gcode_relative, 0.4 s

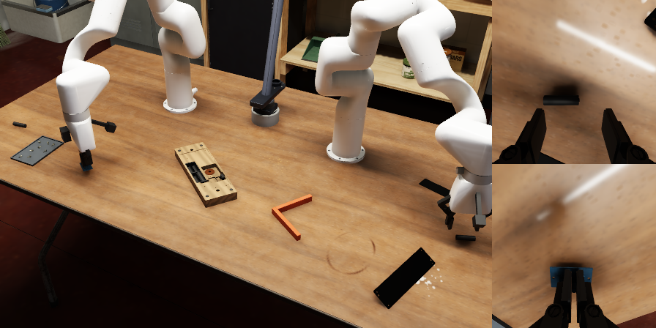R 548 -346 56, 0 0 -100, 53 85 0, 5. L 305 744 66, 0 0 -100, 38 -92 -1, 62. Camera 1548 772 1049, -71 -39 -58, -48 88 0

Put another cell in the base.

T1 G91 G1 X-22.7 Y59.3 Z22.2 A0.1 B0.0 C-0.7 S0.0
T2 G91 G1 X-8.6 Y15.5 Z-25.8 A-0.3 B-0.1 C0.0 S62.2
